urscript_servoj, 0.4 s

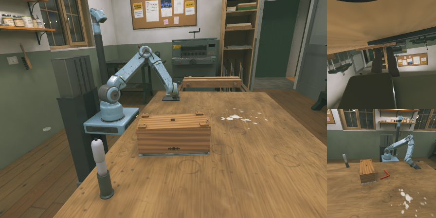R joints -62 52 -46 119 90 89 12, 473 361 29, 11 80 -59, -99 14 0, 11. Torso joints 404. Base. Camera 661 -1092 479, -20 91 -35, 98 19 -5
servoj([-1.0765, 0.9143, -0.8073, 2.0737, 1.5706, 1.5465, 0.2019])
rq_move(216)
set_torso([0.404])
set_base([0.000, 0.000, 0.0000])

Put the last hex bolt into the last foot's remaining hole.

servoj([-1.0960, 0.9432, -0.8001, 2.0659, 1.6340, 1.5275, 0.2176])
